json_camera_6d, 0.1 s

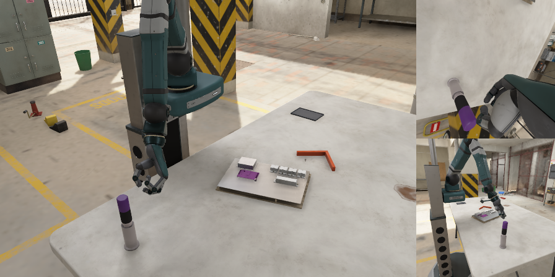R -201 152 1036, -62 75 -22, 76 65 4, 1, tips 17 35 106, 18 59 108, 6 43 74. Base. Camera 815, -4 -88 -48
{"arm": {"position": [-0.201, 0.152, 1.036], "rotation": [-0.176, 0.142, 0.974, 0.763, 0.645, 0.044], "gripper": 0.001, "thumb": [0.017, 0.035, 0.106], "index": [0.018, 0.059, 0.108], "middle": [0.006, 0.043, 0.074]}, "base": [0.000, 0.000, 0.000]}

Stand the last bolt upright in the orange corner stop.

{"arm": {"position": [-0.189, 0.154, 1.037], "rotation": [-0.159, 0.143, 0.977, 0.775, 0.631, 0.034], "gripper": 0.001, "thumb": [0.017, 0.035, 0.106], "index": [0.018, 0.059, 0.108], "middle": [0.006, 0.043, 0.074]}, "base": [0.000, 0.000, 0.000]}
